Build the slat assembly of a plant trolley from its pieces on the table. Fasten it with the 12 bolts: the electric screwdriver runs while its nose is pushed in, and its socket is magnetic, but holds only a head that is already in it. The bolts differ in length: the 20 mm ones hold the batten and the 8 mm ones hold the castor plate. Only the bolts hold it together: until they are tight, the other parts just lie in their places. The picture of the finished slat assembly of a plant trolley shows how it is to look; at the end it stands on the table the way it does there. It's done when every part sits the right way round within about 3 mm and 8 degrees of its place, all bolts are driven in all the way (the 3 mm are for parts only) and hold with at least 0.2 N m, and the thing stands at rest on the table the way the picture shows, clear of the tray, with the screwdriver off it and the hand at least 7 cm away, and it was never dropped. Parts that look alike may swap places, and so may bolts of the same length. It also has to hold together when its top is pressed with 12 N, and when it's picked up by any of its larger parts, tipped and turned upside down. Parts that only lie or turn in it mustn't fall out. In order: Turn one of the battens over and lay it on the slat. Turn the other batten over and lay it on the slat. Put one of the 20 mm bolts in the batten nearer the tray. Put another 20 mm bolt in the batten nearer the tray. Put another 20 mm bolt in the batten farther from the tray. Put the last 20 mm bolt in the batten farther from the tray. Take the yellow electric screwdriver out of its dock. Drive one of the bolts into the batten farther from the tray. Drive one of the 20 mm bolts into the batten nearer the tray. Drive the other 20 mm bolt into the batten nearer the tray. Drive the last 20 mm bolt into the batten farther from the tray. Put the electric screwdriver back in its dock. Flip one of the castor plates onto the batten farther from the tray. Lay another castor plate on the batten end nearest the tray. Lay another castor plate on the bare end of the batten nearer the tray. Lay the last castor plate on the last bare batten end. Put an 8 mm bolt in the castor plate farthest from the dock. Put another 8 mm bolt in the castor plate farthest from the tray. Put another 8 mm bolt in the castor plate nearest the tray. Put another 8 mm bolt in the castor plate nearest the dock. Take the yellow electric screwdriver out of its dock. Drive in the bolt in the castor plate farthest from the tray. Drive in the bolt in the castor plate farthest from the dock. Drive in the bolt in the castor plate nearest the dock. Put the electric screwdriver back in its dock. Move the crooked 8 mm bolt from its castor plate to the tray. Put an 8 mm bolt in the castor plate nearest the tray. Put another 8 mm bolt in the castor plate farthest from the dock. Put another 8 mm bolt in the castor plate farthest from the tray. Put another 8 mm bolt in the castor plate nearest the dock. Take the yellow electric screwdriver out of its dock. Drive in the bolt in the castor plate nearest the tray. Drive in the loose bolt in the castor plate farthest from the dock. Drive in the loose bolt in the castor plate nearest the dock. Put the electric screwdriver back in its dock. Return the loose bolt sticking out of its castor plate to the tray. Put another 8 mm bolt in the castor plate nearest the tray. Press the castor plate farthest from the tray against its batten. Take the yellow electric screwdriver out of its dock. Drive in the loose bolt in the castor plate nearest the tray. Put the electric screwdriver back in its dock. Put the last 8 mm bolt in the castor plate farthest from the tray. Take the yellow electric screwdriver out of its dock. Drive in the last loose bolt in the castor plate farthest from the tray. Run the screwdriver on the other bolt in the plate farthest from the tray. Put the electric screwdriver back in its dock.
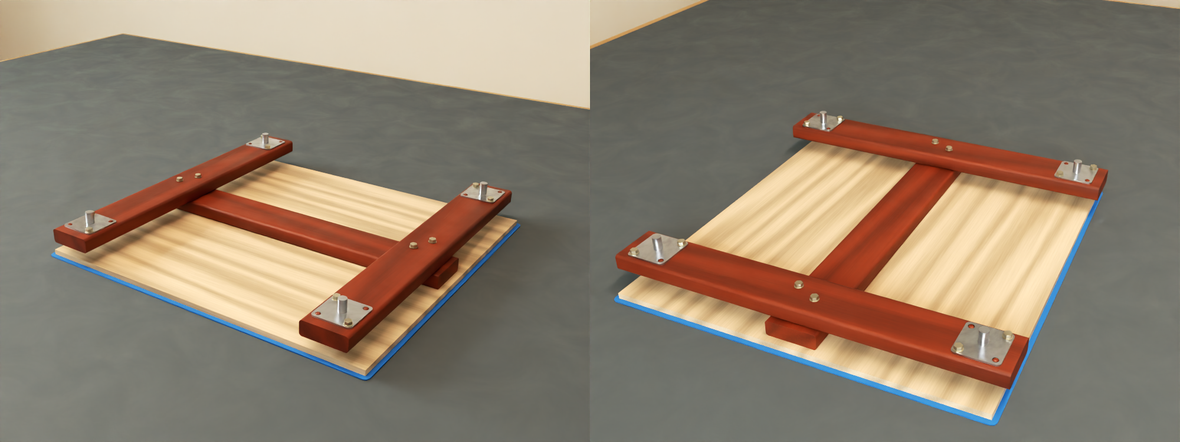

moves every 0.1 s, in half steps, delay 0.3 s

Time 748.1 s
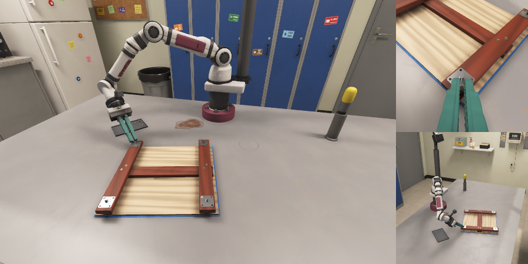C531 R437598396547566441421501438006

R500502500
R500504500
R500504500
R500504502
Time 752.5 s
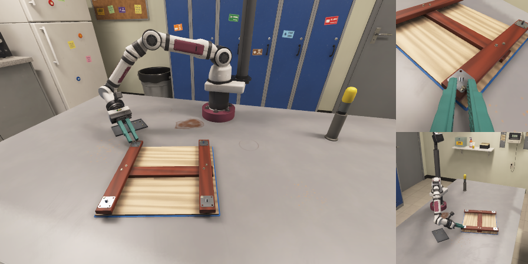C531 R437598396552555435422501438012

R496488504496500496500
R493486513489500491505
R485490519483500485500
R480494523479500483500
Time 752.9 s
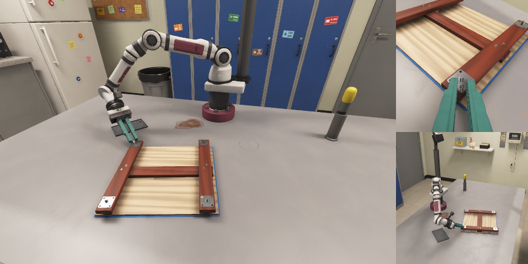C531 R436597396552554434422501438012

R481496521481500485500
R489496513487500491497
R494498504494500494500
hold
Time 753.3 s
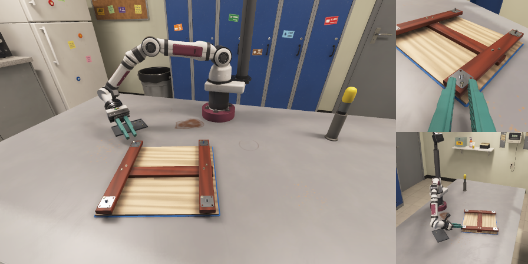C531 R434595400557542429422501438017

R498500500498502500500
R500500500
hold
hold
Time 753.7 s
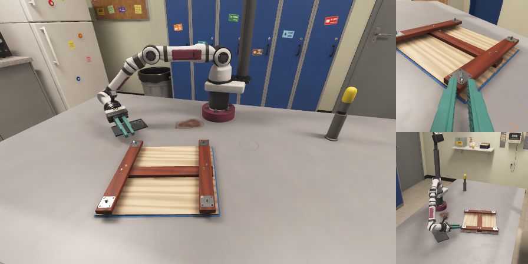C531 R432595402559535427422501438014

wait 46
R500500500504498504500
R500500500511496509503
R500500498519494517500
R502500496527492520500
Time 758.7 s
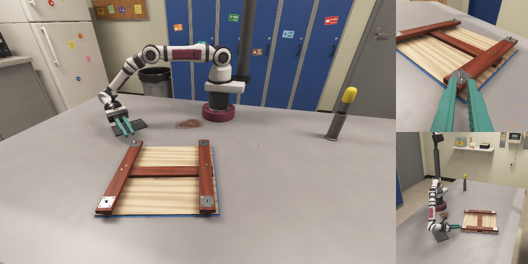C531 R432595402558536427422500438014

R500500496530492524496
R498500498526492524500
R498498500519494517500
R500498500513496511500
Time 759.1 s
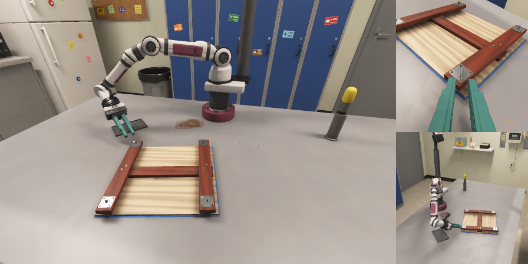C531 R432595401556553436424501435017

hold
R500500500502498502500
hold
hold
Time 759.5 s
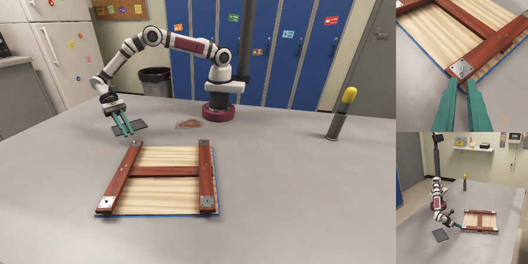C531 R432595401551567446427501432013

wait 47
R502500498
R506502496502500502500
R509502491502500502503
R513504485504500504500
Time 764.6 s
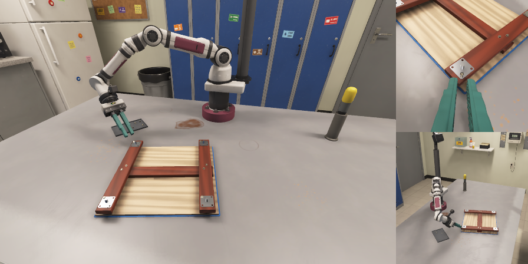C531 R432595401551567447427501431013

R515506483504500504500
R517506483504500504496
R515508485
R509510489
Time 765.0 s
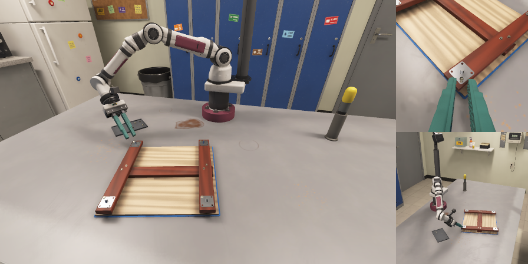C531 R434596398549570448427501431016

R506510494
R504506498
R502504500500500502500
hold
